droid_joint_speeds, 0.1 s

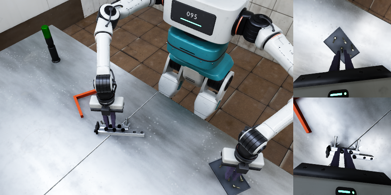R joints 93 9 -117 54 -72 71 8, 587 -96 797, 0 0 -100, -55 83 0, 16. L joints 83 63 -95 83 -92 79 -132, 488 429 799, -1 0 -100, -47 88 0, 16. Torso joints 316. Base. Camera 1000 405 1723, -52 -38 -76, -60 80 1

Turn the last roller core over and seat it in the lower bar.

[-0.01, -0.01, 0.00, -0.02, 0.00, 0.00, -0.01, 0.80, 0.00, 0.00, 0.00, 0.00, 0.00, 0.00, 0.00, 0.88, 0.000, 0.000, 0.000, 0.00]
